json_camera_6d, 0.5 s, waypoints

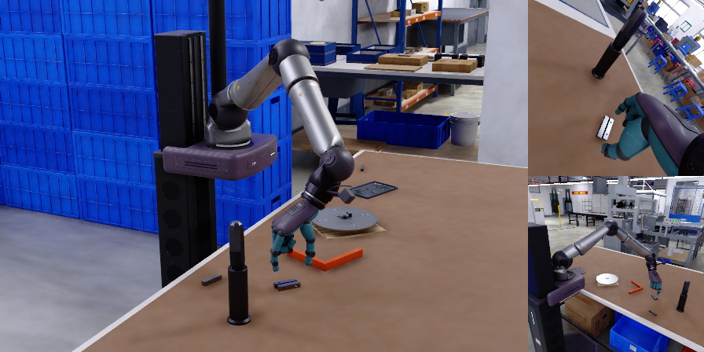R 62 190 1534, 1 96 29, -93 11 -35, 41, tips 15 8 125, 15 85 126, 6 44 74, -10 40 66, -21 39 60. Base. Camera 682, -1 -96 -29
{"arm": {"position": [0.062, 0.190, 1.534], "rotation": [0.369, 0.263, -0.891, -0.929, 0.114, -0.351], "gripper": 0.041, "thumb": [0.015, 0.008, 0.125], "index": [0.015, 0.085, 0.126], "middle": [0.006, 0.044, 0.074], "ring": [-0.010, 0.040, 0.066], "little": [-0.021, 0.039, 0.060]}, "base": [0.000, 0.000, 0.000]}

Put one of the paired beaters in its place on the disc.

{"arm": {"position": [0.047, 0.230, 1.553], "rotation": [0.368, 0.263, -0.892, -0.930, 0.114, -0.351], "gripper": 0.041, "thumb": [0.015, 0.009, 0.125], "index": [0.015, 0.086, 0.126], "middle": [0.006, 0.044, 0.074], "ring": [-0.010, 0.040, 0.066], "little": [-0.021, 0.039, 0.060]}, "base": [0.000, 0.000, 0.000]}
